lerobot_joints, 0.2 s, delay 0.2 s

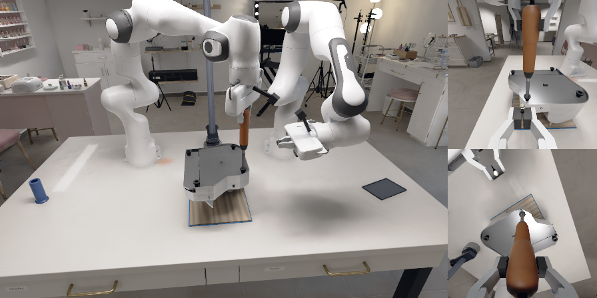R joints 32 11 17 98 -3 71 -11, 482 92 379, 0 1 -100, 86 -50 0, 35. L joints -43 4 36 141 78 87 36, 499 214 284, -1 -99 -12, -100 1 0, 2. Camera 1289 -27 695, -88 6 -47, 7 100 -2
{"right_j1.pos": 31.7, "right_j2.pos": 10.8, "right_j3.pos": 16.5, "right_j4.pos": 98.2, "right_j5.pos": -2.9, "right_j6.pos": 71.1, "right_j7.pos": -11.0, "right_grip.pos": 43, "left_j1.pos": -43.5, "left_j2.pos": 4.2, "left_j3.pos": 36.4, "left_j4.pos": 141.0, "left_j5.pos": 78.4, "left_j6.pos": 86.6, "left_j7.pos": 35.8, "left_grip.pos": 3}

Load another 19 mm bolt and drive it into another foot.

{"right_j1.pos": 31.7, "right_j2.pos": 10.8, "right_j3.pos": 16.5, "right_j4.pos": 98.2, "right_j5.pos": -2.8, "right_j6.pos": 71.0, "right_j7.pos": -11.1, "right_grip.pos": 31, "left_j1.pos": -43.3, "left_j2.pos": 4.2, "left_j3.pos": 36.5, "left_j4.pos": 141.2, "left_j5.pos": 79.2, "left_j6.pos": 86.8, "left_j7.pos": 35.7, "left_grip.pos": 6}
